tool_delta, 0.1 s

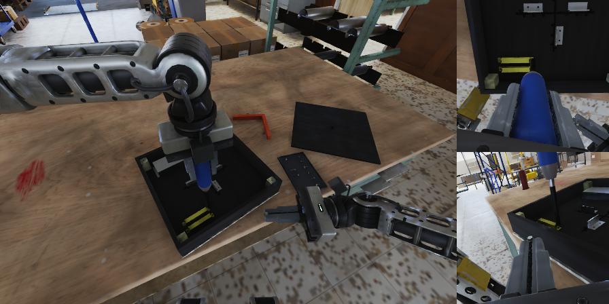R 95 423 183, -99 11 -1, -1 0 100, 2. L -52 313 230, 0 100 0, 94 0 35, 31. Base. Head -1 48. Camera 1264, 0 75 67, 100 0 0

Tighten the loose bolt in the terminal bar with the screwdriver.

R500500500500500500498 L499499498500500500469 B500500500
